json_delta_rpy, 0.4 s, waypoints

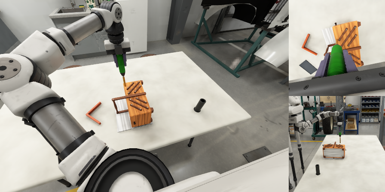R 771 -42 339, 0 0 -100, -2 -100 0, 32. Base. Head -16 49. Camera 245 -21 669, 63 -18 -76, -27 -96 0

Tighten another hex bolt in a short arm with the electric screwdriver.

{"arm": {"position": {"x": -6.7, "y": -5.3, "z": 5.1}, "rotation": {"roll": 0.0, "pitch": 0.2, "yaw": 0.2}, "grip": 0.21}, "base": {"forward": 0.1, "left": 0.1, "turn_left": 0.0}, "head": {"pan": 0.1, "tilt": 0.0}}
